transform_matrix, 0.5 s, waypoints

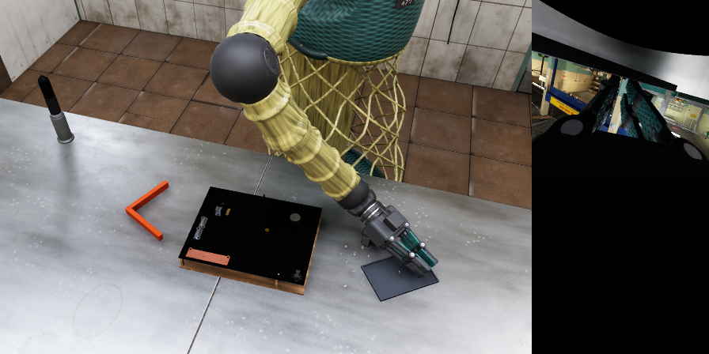R 699 -275 792, 93 24 -28, -25 97 0, 13. Base. Camera 1094 -893 1762, -60 33 -73, 48 88 0
matrix: -0.276 -0.250 0.928 0.699 -0.070 0.968 0.240 -0.275 -0.959 0.001 -0.285 0.792; gripper: 0.013
base: 0.000 0.000 0.000

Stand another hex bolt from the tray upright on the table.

matrix: -0.269 -0.250 0.930 0.698 -0.073 0.968 0.239 -0.275 -0.960 -0.004 -0.278 0.792; gripper: 0.004
